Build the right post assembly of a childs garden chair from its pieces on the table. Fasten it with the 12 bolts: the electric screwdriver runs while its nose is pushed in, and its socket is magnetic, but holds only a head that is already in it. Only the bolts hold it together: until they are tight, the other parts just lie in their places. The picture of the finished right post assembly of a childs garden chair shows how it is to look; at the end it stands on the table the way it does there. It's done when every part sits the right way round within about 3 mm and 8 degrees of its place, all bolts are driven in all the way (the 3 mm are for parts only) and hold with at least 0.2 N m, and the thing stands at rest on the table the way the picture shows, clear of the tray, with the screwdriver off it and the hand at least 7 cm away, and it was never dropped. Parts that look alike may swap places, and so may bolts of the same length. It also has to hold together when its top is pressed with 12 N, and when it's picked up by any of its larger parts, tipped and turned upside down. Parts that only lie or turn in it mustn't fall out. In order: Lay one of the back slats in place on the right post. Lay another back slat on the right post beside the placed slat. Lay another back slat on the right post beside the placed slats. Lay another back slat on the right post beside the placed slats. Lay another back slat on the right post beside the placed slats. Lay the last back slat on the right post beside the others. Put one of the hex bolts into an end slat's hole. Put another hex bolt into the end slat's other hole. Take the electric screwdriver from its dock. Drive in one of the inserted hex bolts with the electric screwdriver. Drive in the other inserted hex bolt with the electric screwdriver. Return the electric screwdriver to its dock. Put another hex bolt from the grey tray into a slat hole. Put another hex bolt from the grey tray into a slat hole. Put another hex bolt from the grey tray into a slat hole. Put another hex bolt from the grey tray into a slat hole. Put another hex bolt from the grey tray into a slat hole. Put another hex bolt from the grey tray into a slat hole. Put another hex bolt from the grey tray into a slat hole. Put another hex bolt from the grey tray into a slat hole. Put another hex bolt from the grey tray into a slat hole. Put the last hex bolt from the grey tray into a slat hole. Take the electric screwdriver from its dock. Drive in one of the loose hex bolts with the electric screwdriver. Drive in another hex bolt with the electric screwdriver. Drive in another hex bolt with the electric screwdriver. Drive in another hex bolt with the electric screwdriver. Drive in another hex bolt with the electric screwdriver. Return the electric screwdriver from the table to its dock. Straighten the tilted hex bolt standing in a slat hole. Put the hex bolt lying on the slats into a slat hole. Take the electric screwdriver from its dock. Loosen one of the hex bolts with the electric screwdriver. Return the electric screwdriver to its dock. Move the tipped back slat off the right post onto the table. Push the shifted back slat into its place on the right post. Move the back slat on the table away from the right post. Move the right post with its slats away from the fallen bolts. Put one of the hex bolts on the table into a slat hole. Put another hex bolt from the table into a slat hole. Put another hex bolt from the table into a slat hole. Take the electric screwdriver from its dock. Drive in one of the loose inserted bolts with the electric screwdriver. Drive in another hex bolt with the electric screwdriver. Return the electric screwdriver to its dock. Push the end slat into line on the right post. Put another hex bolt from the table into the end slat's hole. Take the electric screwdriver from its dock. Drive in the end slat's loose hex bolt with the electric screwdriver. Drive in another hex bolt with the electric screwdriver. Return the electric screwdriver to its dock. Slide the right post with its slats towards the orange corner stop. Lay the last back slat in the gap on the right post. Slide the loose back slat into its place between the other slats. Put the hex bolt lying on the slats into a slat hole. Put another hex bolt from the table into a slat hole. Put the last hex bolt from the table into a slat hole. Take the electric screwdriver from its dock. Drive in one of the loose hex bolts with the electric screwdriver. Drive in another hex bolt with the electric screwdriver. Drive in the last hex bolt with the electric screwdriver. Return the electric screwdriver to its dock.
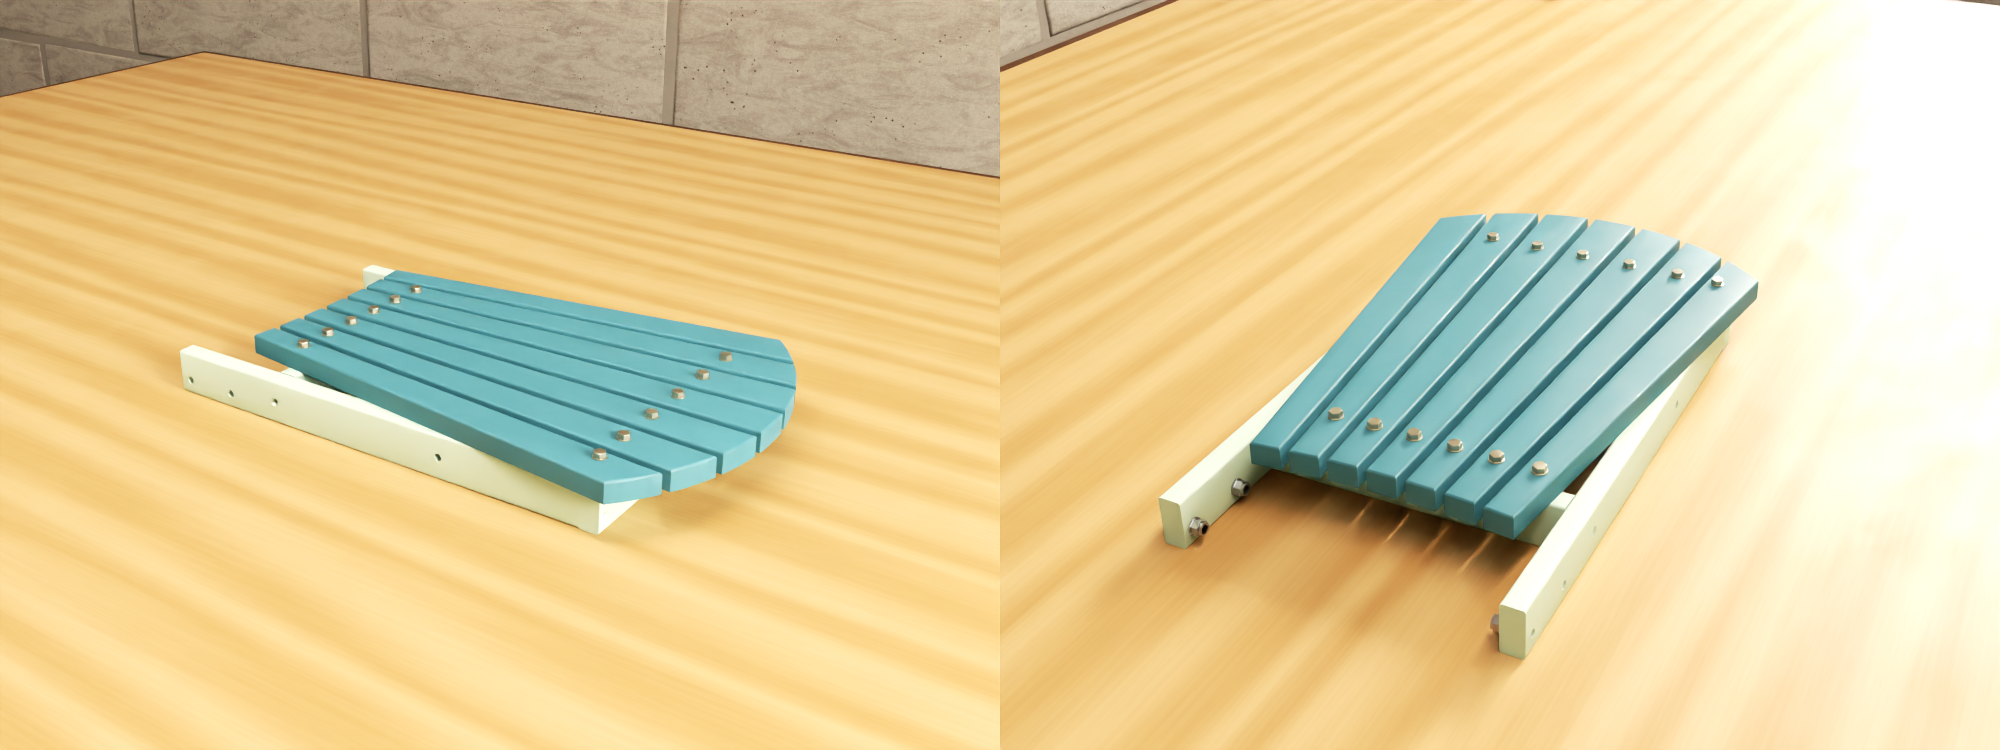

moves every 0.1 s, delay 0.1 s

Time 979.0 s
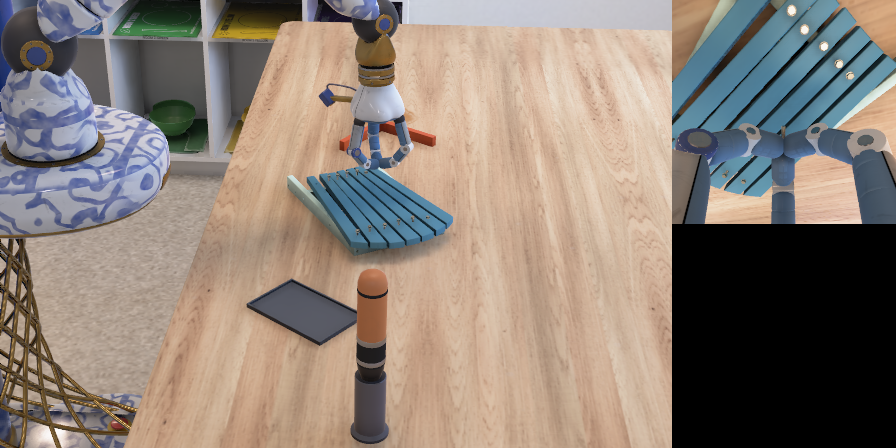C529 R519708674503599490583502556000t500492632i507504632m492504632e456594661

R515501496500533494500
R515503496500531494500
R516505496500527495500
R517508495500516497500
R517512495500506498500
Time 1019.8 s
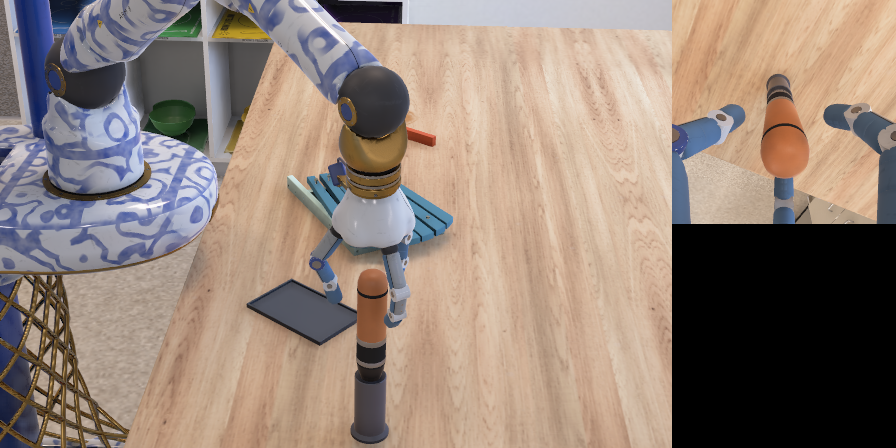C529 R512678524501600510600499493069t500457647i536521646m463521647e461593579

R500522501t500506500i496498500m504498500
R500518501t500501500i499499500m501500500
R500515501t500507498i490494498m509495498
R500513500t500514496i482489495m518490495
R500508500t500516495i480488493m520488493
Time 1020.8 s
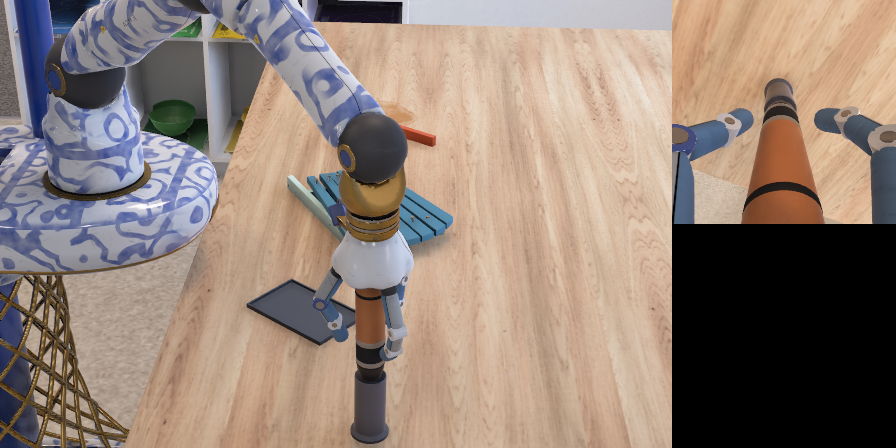C529 R512689524501600509600499493059t500462647i533519647m468519647e462596577

Rt500501500i498499500
R500501500t500501500
R500502500
R500503500
R500502500
R500502500
R500503500
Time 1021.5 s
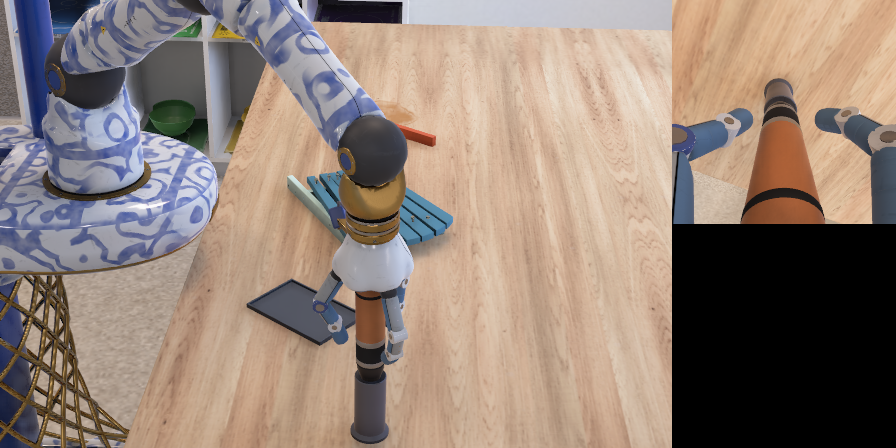C529 R512690524501600509600499493058t500463647i532519647m468519647e463597577

R500503500
R499503501
R499502501
R500502500
R500503500
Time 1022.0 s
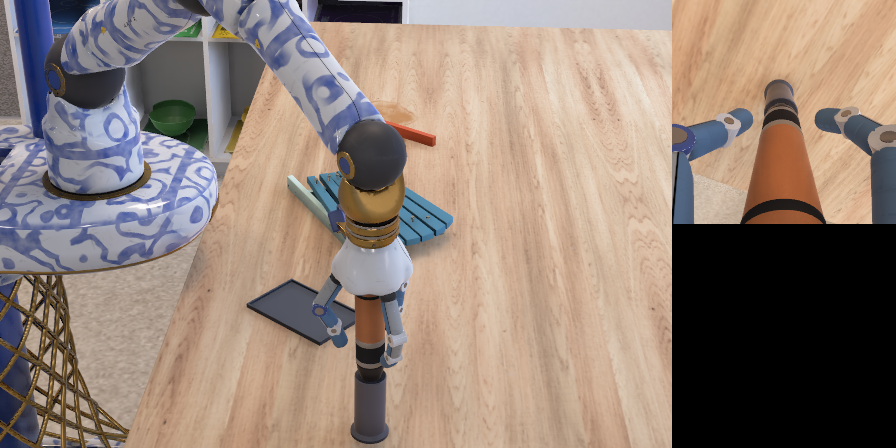C529 R512691525502600509600499493058t500463647i532519647m468519647e463597577

R500500500
hold
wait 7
R500502500
Rt500504500i496498500m503498500
R500502500t500510500i491495500m508495500
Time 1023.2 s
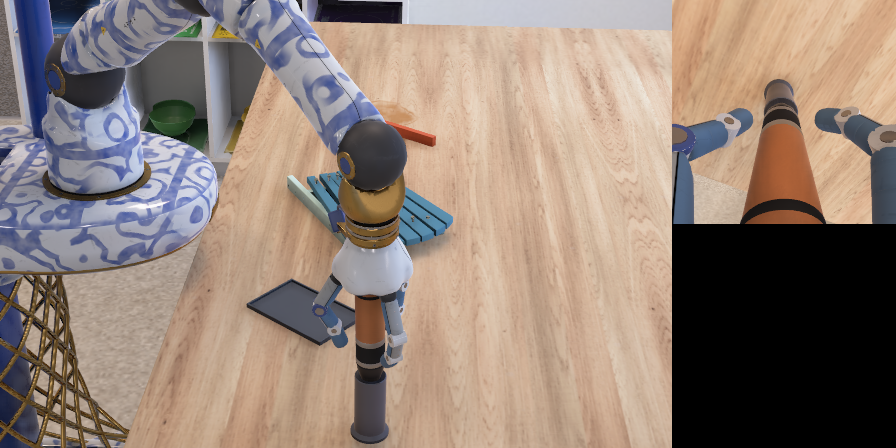C529 R512691524501600509600499493058t500463647i532519647m468519647e463597577

Rt500512500i489494500m510494500
Rt500512500i489494500m510494500
Rt500504499i495497498m505497499
Rt500510495i488493493m511493494
Rt500518491i479488487m520488488
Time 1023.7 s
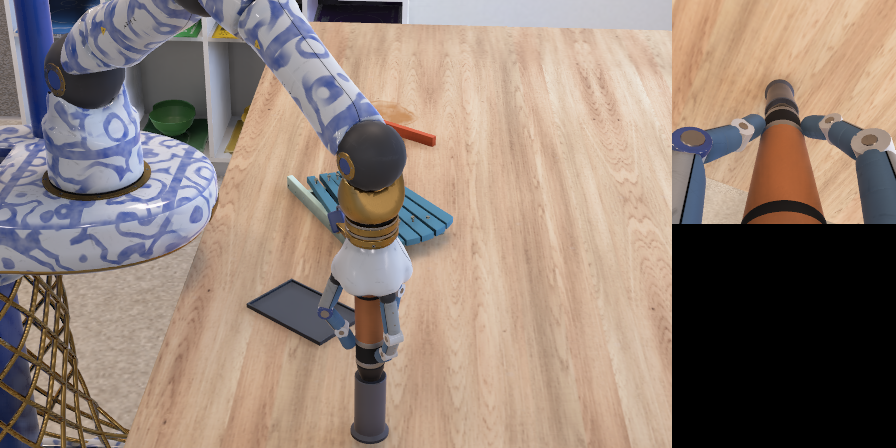C529 R512691524501600509600499493034t500474647i521512647m479512647e463597577

Rt500523488i475485484m523487485
Rt500522489m521488487
hold
hold
Ri477485485
hold
hold
hold
hold
Rm520487487
hold
hold
hold
Ri477484485
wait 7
Ri478484485
hold
hold
hold
hold
R501500500
R501493500
R500482500
R500469500
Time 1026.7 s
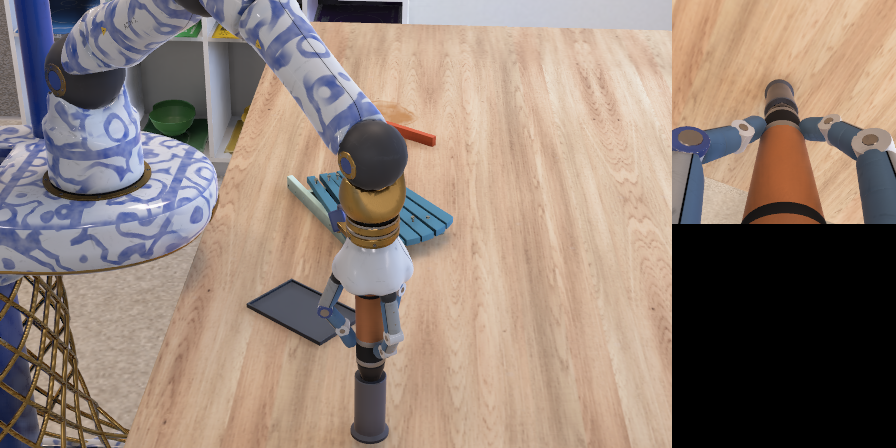C529 R512689524501600509600500493029t500475646i519511645m482510644e462596577

R499459500i478483485
R500452500
R501448502
R507456514
R514469529
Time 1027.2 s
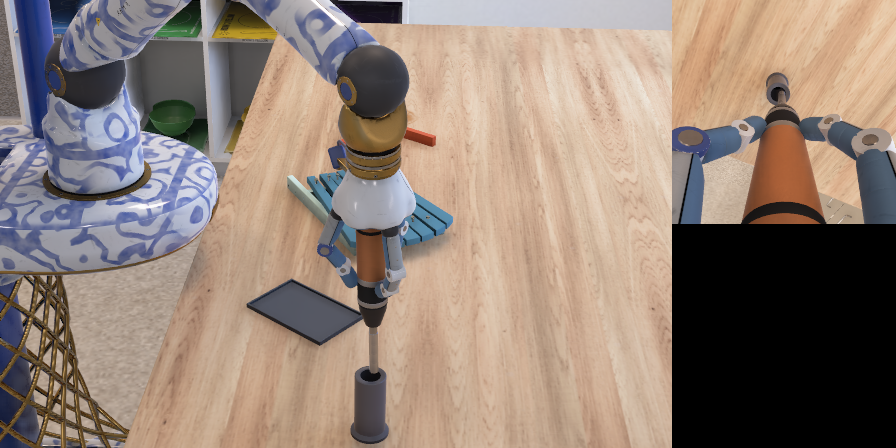C529 R513666526502600509600499492029t500475646i519511645m482510644e459589582

R520483542
R522492547
R523498549
R523499550
R523499551
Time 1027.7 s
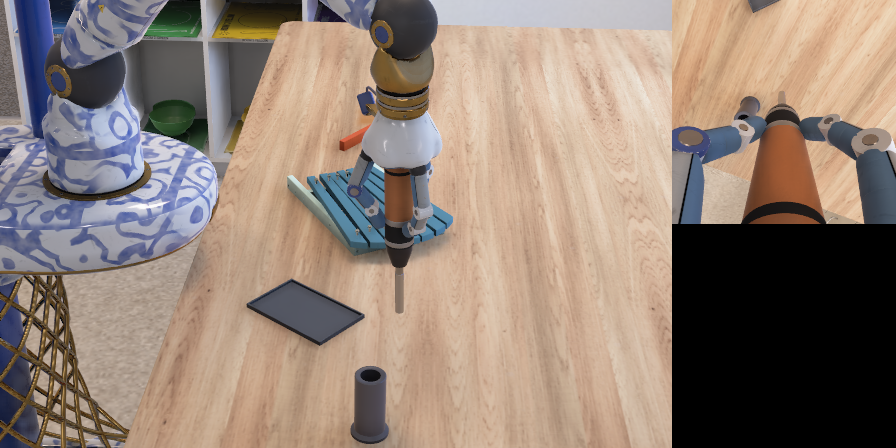C529 R523662551501600509600499493029t500475646i519511645m482510644e459581595

R522499550
R522499550
R521499550
R517498552
R511498554
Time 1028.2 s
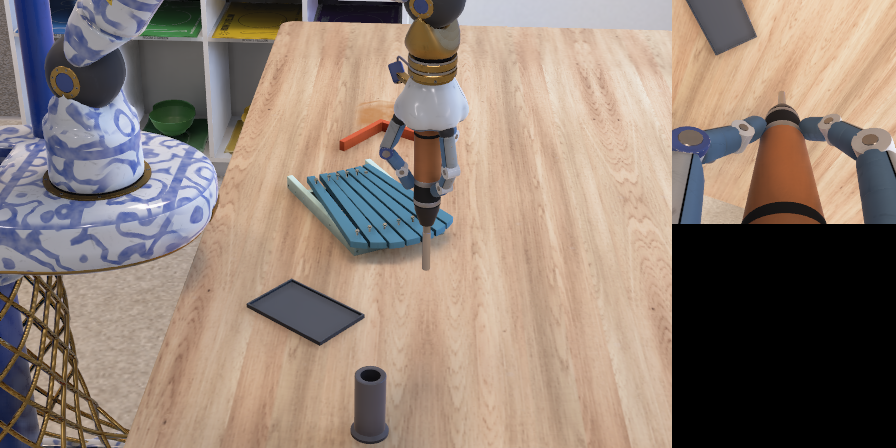C529 R532663575501600509600499492029t500475646i519511645m482510644e460579604

R507498555500500500500i479483485
R505498555
R504498555
R503498554m520487487
R500498554
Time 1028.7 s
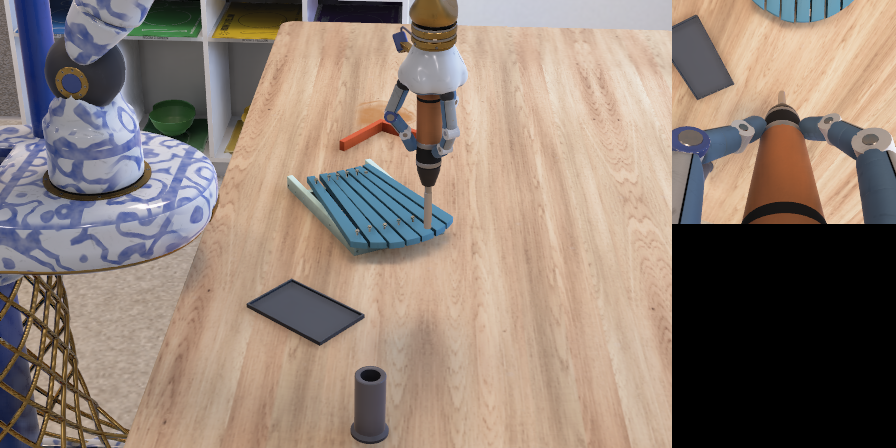C529 R533662607501600508600499492029t500475646i519511645m482510644e457574618

R495498554
R491498554
R489498553
R488499553
R486500552
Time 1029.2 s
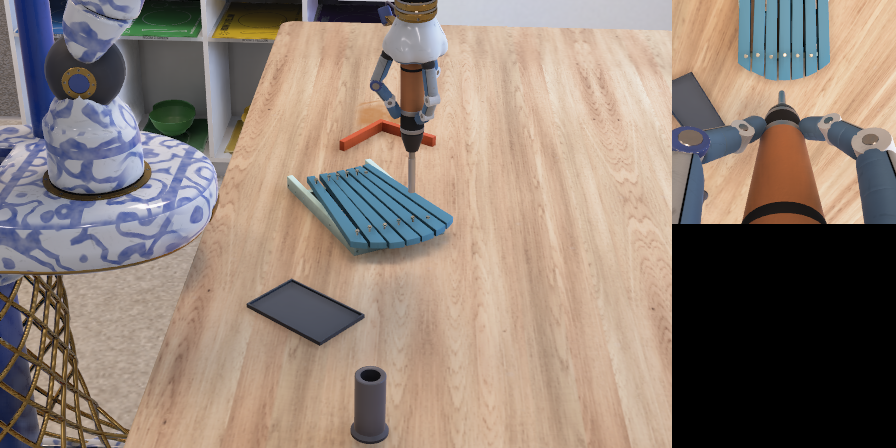C529 R529662632502600508600499492029t500475646i520511645m482510644e452571625

R481502551
R476505549
R473508547
R472509545
R473508542
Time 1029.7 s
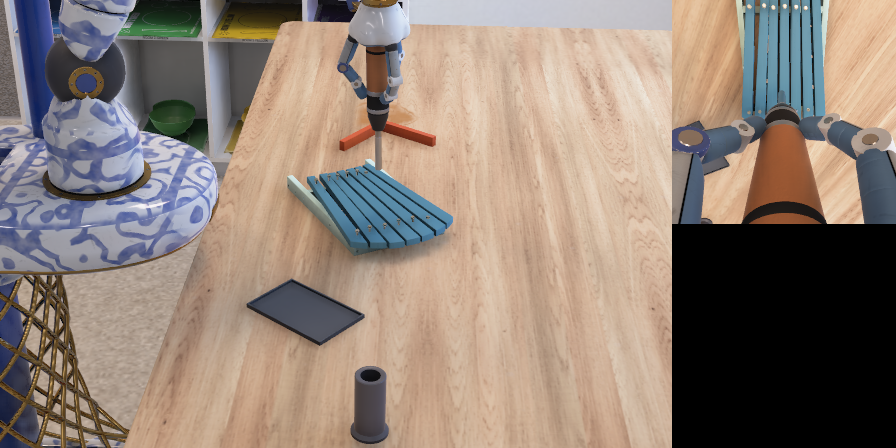C529 R514666659501600508600499492029t500475646i520511645m482510644e443567633

R475508539
R478509535500500500500
R481512530
R485514524
R489516518
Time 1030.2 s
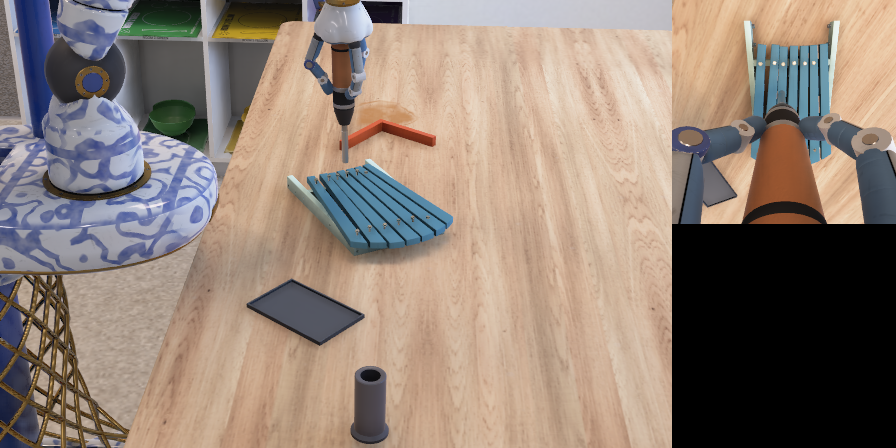C529 R503673676502600508600499492029t500475646i520511645m482510644e441567638

R492515513
R493513510
R496507506i478483486
hold
hold
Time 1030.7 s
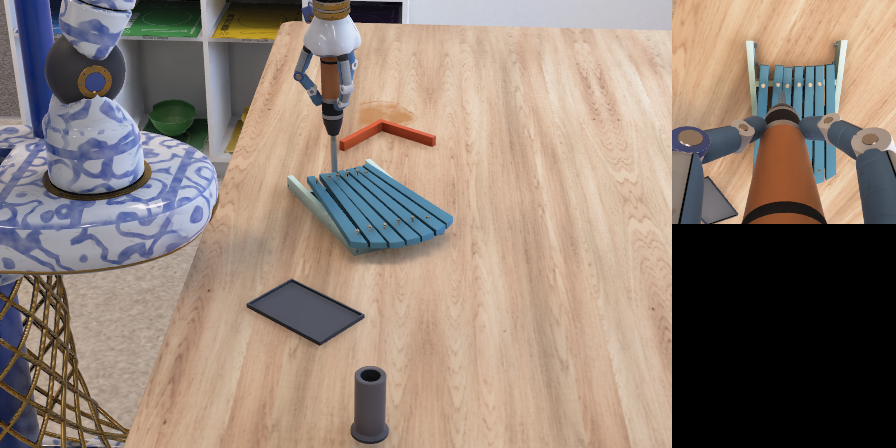C529 R500679680501600508600499492029t500475646i520511645m482510644e443568640

hold
R499499500
hold
hold
R500498500
hold
Rm519487487
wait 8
Rt501522489
hold
hold
hold
hold
hold
hold
Rt501522489
Rt501522489
Rt501522489
Rt501522489
Rt501522489m519487488
Rt501522489i478483485
Rt501522489
Rt501522489
Rt501522489
Rt501522489
Rt501522489
Rt501522489
Rt501522489
Rt501522489
Rt501522489
Rt501522489
Rt501523489
Rt501523489
Rt501523489
Rt501522489
Rt501523489
Rt501523489m518487488
Rt501523488
Rt501523488
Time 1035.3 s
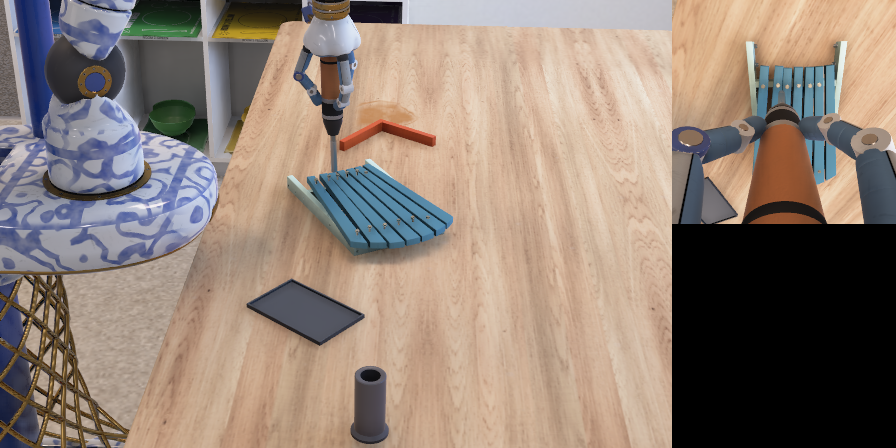C529 R499679680501600508600499492029t500475646i519511645m482510644e443568640

Rt501523488
Rt501523489
Rt501523489
Rt501523488
Rt501523488
Rt501523488
Rt501523488
Rt501523488
Rt501523489
Rt501523489
Rt501523488
Rt501523488
Rt501523488
Rt501523488
Rt501523488
Rt501523488
Rt501523488
Rt501523488
Rt501523488
Rt501523488
Rt501523488
Rt501523488
Rt501523488
Rt501523489
Rt501523489
Rt501523489
Rt501523489
Rt501523489
Rt501523489
Rt501523489
Rt501523489
Rt501523489
Rt501523489
Rt501523489
Rt501523489
Rt501523489m518488489
Rt501523489
Rt501523489
Rt501523488
Rt501523488
Rt501523489
Rt501523489
Rt501523489
Rt501523488
Rt501523488
Rt501523489i477483485
Rt501523489
Rt501523489
Rt501523488
Rt501523488
R500499500t501523488
R499501504499500502500t501523489
R497504507498500503500t501523489
R497505507t501523488
R498502504499500501500t501523488
R499501501t501523488m517488489
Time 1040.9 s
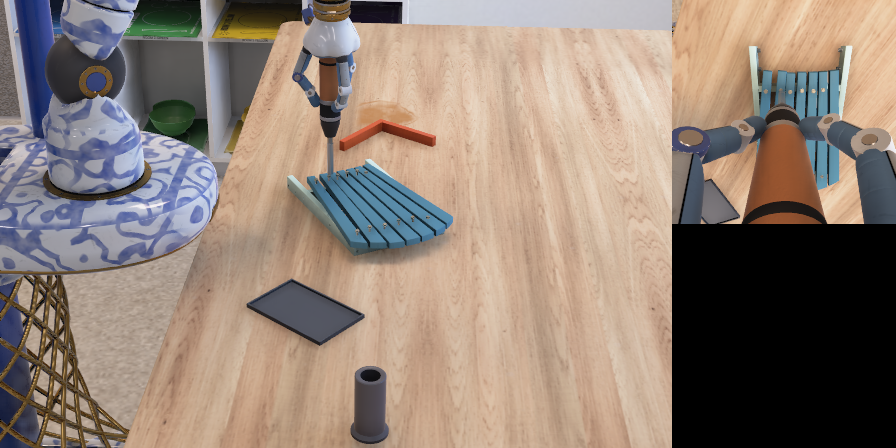C529 R498681683499600506600502492029t500475646i519511645m482510644e445569643

Rt501523488
R500501500t501523488
Rt501523488
Rt501523488i478482484
Rt501523488
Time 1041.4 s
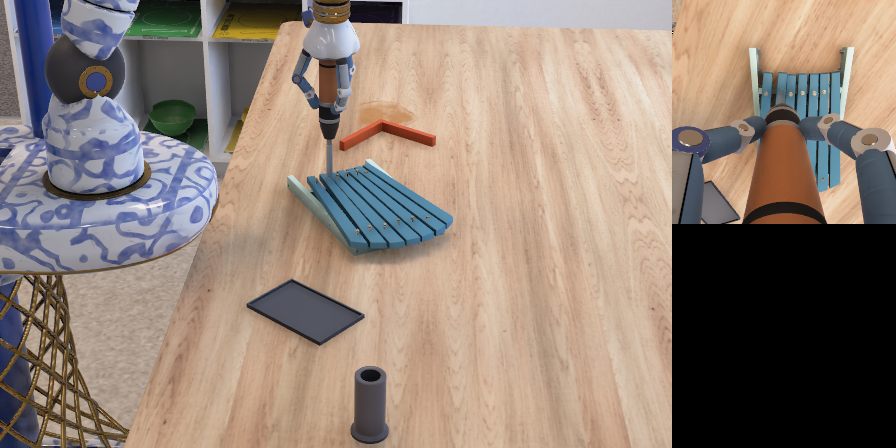C529 R498682683498600506600502493029t500475646i519511645m482510644e445570643

Rt501523488
Rt501523488
Rt501523488
Rt501523488
R500500500t501523488
